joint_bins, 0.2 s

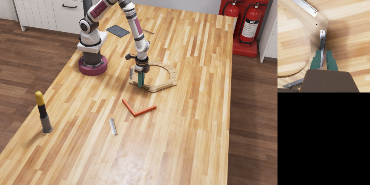R joints 19 35 121 -7 28 -8, 322 -108 32, 0 0 -100, -31 -95 0, 12. Camera 603 -1361 1107, -17 73 -66, 97 25 2

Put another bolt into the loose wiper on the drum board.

128 121 128 126 136 126 38
